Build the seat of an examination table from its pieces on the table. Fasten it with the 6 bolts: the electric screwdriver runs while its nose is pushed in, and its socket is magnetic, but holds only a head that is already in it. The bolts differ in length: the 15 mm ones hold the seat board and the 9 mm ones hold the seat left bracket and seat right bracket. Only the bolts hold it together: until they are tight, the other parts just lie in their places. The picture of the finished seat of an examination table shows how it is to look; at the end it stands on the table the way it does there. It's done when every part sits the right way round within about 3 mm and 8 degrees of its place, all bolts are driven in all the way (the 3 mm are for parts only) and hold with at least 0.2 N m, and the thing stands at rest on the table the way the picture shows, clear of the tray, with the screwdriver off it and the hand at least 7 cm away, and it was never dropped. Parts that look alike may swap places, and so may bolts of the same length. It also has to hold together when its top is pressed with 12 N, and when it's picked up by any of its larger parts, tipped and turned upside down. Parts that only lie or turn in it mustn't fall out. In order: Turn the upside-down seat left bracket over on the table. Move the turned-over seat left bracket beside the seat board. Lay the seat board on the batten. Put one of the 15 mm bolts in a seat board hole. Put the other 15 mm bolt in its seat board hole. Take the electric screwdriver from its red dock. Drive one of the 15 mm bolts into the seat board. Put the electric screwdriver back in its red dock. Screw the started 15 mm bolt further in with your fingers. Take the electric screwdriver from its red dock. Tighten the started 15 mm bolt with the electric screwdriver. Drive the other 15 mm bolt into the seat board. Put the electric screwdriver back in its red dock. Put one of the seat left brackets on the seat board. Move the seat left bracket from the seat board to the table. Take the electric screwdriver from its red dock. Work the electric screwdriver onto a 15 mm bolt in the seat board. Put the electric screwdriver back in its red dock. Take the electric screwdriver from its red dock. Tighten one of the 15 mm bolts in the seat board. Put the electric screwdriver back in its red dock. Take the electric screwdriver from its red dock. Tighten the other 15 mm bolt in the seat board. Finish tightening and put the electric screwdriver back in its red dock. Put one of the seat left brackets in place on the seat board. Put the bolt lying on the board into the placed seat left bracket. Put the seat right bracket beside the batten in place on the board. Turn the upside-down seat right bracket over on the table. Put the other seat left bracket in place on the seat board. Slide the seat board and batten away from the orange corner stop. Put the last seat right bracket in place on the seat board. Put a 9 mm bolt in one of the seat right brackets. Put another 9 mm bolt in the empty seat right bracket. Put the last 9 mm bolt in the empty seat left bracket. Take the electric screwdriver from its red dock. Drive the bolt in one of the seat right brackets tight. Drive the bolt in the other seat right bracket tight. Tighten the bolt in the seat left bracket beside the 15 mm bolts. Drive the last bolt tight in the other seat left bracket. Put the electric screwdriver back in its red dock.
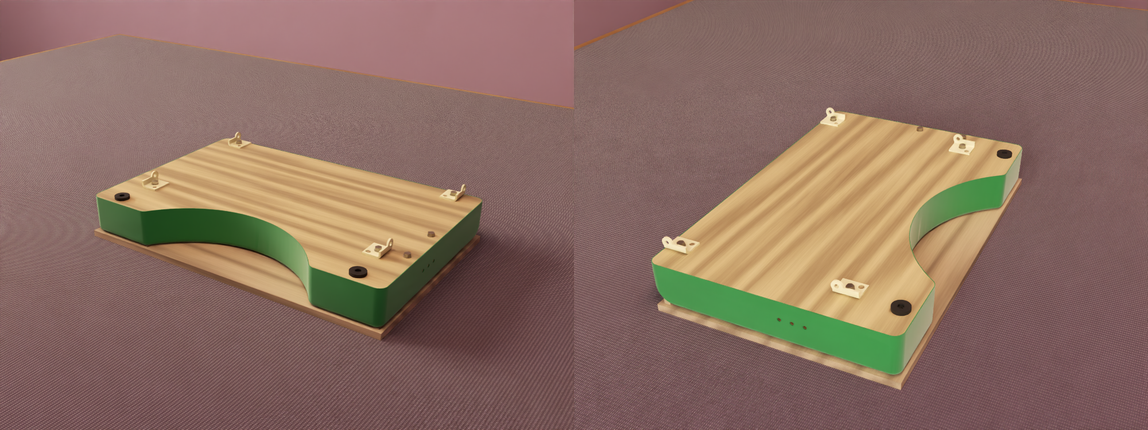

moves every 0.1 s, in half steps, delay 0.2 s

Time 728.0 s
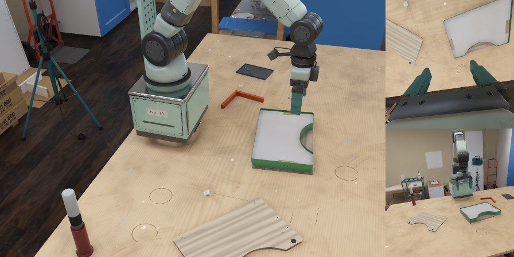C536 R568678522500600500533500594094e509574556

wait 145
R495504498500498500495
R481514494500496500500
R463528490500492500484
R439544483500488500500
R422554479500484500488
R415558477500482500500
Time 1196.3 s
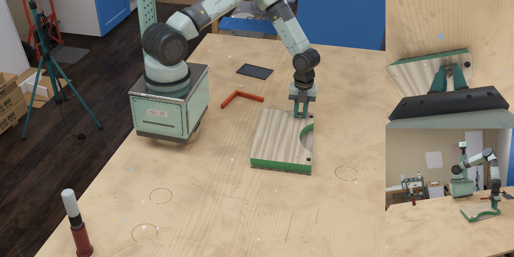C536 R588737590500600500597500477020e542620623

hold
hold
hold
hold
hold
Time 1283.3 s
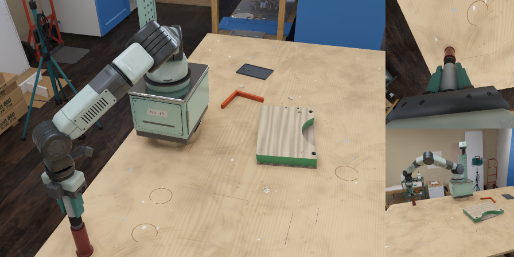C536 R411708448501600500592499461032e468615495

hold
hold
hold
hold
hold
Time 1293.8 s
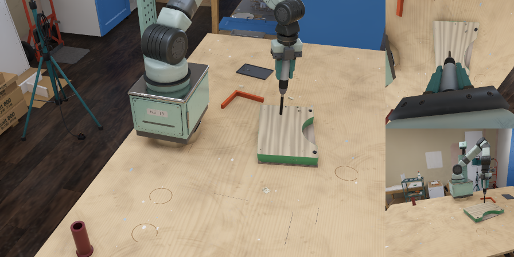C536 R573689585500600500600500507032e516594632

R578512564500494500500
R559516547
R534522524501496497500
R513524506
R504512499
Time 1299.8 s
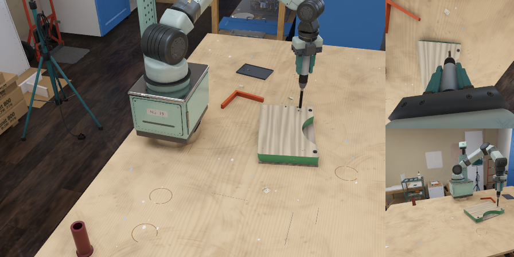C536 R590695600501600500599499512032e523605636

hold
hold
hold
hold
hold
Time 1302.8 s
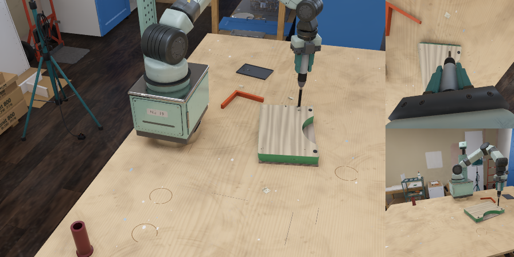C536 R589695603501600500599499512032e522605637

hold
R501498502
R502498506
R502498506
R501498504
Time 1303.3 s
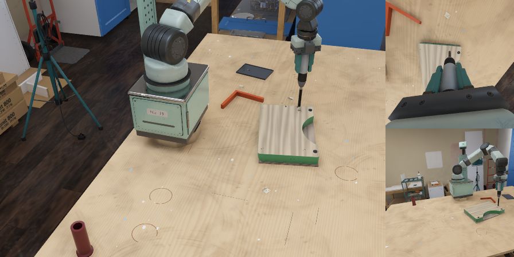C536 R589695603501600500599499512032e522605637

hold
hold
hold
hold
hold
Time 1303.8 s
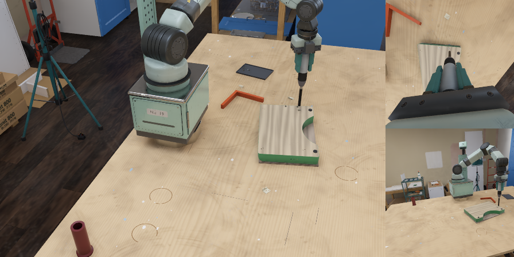C536 R590695604501600500599499512032e522605637

hold
hold
hold
hold
hold
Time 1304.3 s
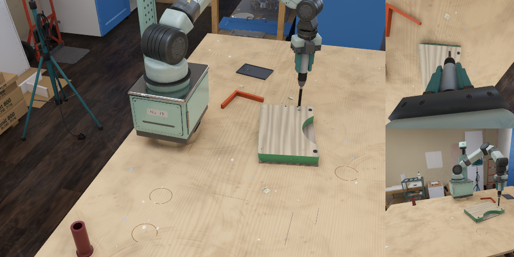C536 R590695604501600500599499512032e522605637

hold
hold
hold
hold
hold
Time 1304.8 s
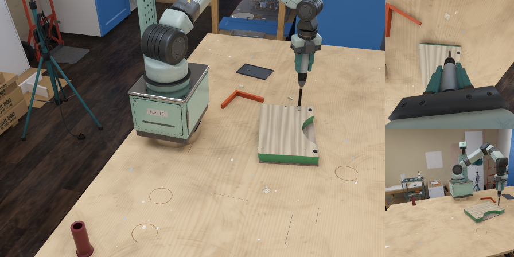C536 R590695604501600500599499512032e522605637

hold
hold
R497498499
hold
R500498500
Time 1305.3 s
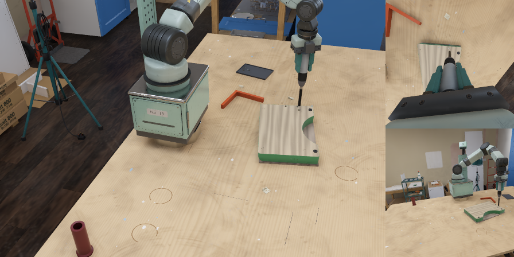C536 R589695604501600500599499512032e521605637

hold
hold
hold
hold
hold
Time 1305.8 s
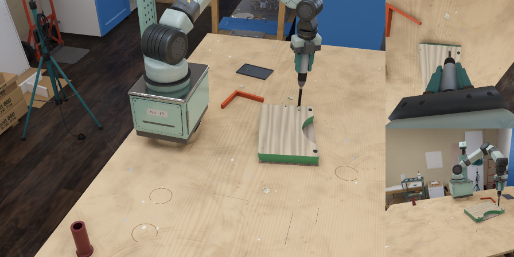C536 R589695604501600500599499512032e521605637

hold
hold
hold
hold
hold
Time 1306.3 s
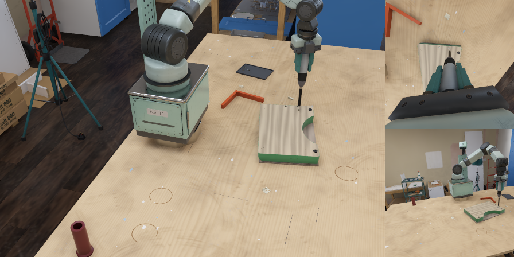C536 R589695604501600500599499512032e521605637

hold
hold
hold
hold
hold
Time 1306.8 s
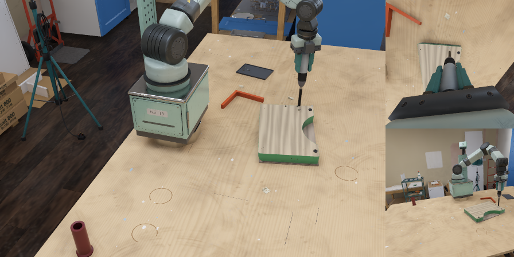C536 R589695604501600500599499512032e521605637

hold
R499500504
R499504509e499510509
R498504511
R498504511
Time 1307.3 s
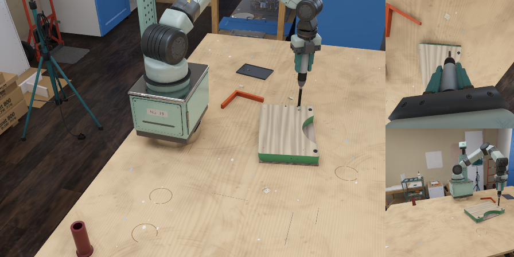C536 R589696605501600500599499512032e521606638

R498502511
R497504510
R497504510
R498504507
R501502502
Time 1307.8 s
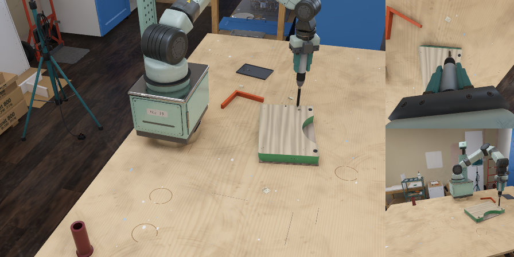C536 R589697607501600500599499512032e520607639

R502502499
R502502499
R500502500
R500502500
hold
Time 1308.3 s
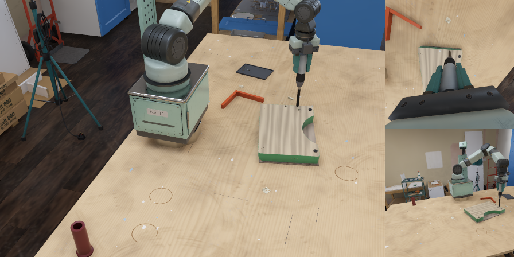C536 R589698608501600500599499512032e521607639

R500504500
hold
R498506501
R500498500
hold
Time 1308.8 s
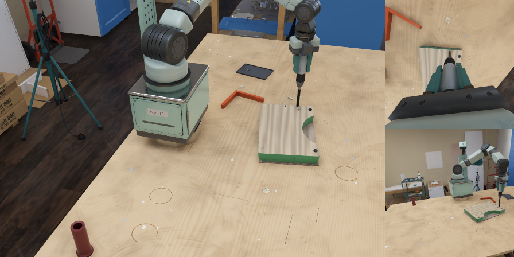C536 R589698608501600500599499512032e521607639

R500498500
hold
hold
hold
hold
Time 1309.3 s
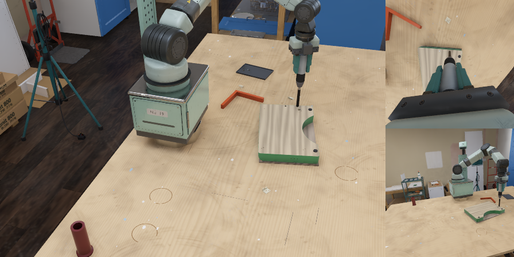C536 R589698608501600500599499512032e521607639

hold
hold
hold
hold
R500502500
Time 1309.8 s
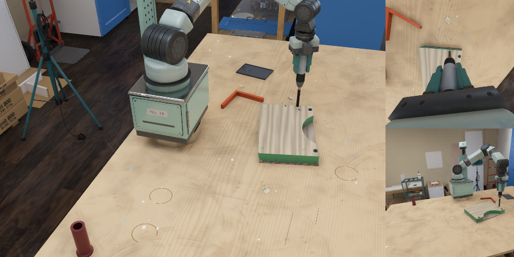C536 R589698608501600500599499512032e521607639

hold
R500502500
hold
hold
hold
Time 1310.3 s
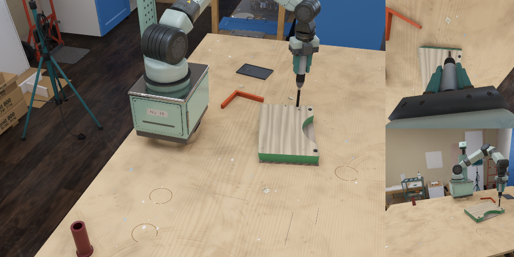C536 R589699608501600500599499512032e521607639

hold
hold
hold
hold
hold
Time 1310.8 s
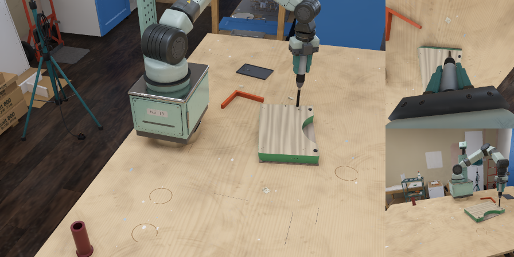C536 R589699608501600500599499512032e521607639

hold
hold
hold
hold
hold
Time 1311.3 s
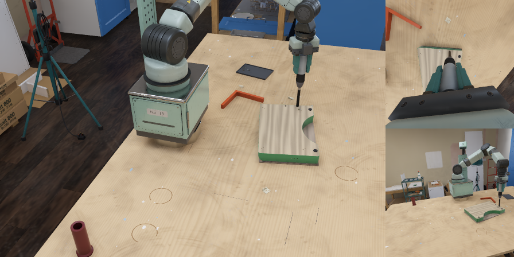C536 R589699608501600500599499512032e521607639

hold
hold
hold
hold
hold
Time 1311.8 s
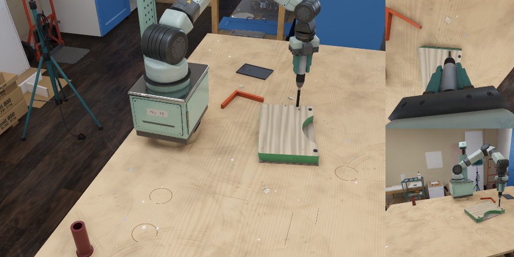C536 R589699608501600500599499512032e521607639

hold
hold
hold
hold
hold
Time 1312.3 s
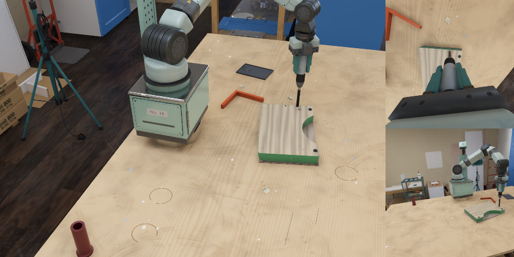C536 R589699608501600500599499512032e521607639

hold
hold
hold
hold
hold
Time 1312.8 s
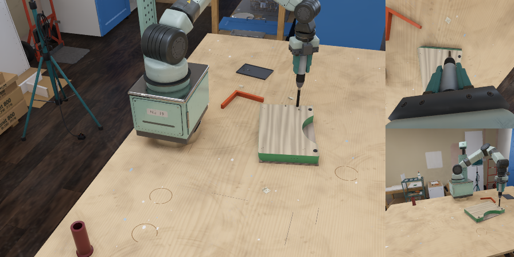C536 R589699608501600500599499512032e521607639

hold
hold
hold
hold
hold
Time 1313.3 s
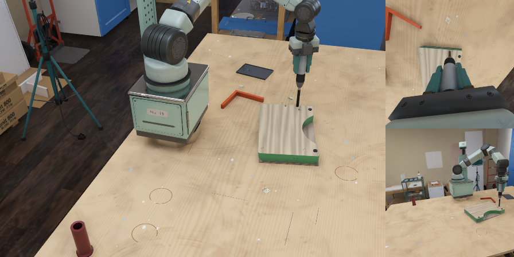C536 R589699608501600500599499512032e521607639

hold
hold
hold
hold
hold
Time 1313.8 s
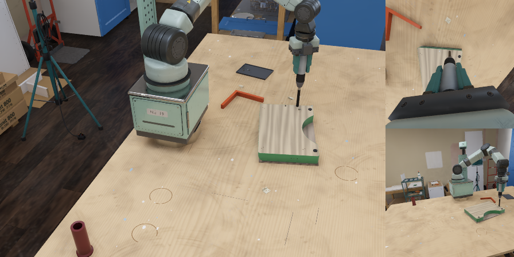C536 R589699608501600500599499512032e521607639

hold
hold
hold
hold
hold
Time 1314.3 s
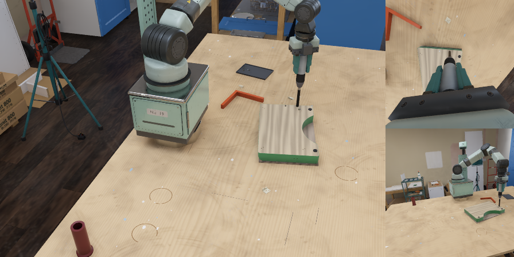C536 R589699608501600500599499512032e521607639

hold
hold
hold
hold
hold
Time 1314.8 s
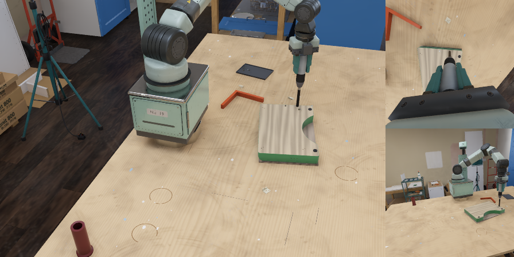C536 R589698608501600500599499512032e521607639

hold
hold
hold
hold
hold
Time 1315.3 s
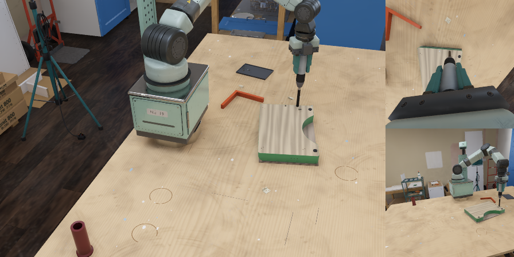C536 R589699608501600500599499512032e521607639

hold
hold
hold
hold
hold
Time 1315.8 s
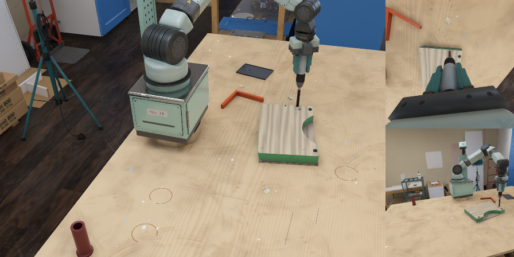C536 R589699608501600500599499512032e521607639

hold
hold
hold
hold
hold
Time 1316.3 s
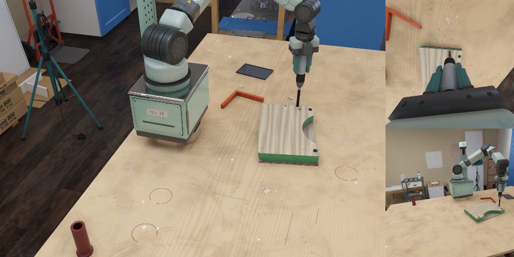C536 R589699608501600500599499512032e521607639

hold
hold
hold
hold
hold
